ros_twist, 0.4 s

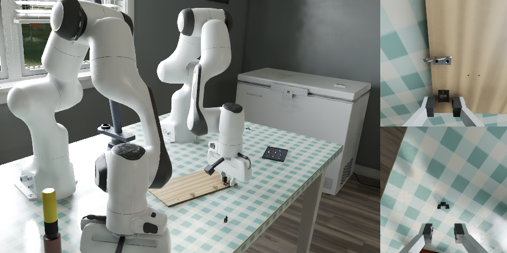R 580 -536 56, 6 -10 -99, -86 -51 0, 31. L 491 76 22, 1 1 -100, -96 29 -1, 25. Camera 1085 -1031 635, -55 78 -31, 81 59 5

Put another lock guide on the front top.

right_twist: {linear: {x: 0.002, y: -0.005, z: -0.043}, angular: {x: 0.00, y: 0.00, z: 0.00}}
right_gripper: {position: 0.031}
left_twist: {linear: {x: 0.000, y: 0.000, z: 0.000}, angular: {x: 0.00, y: 0.00, z: 0.00}}
left_gripper: {position: 0.025}
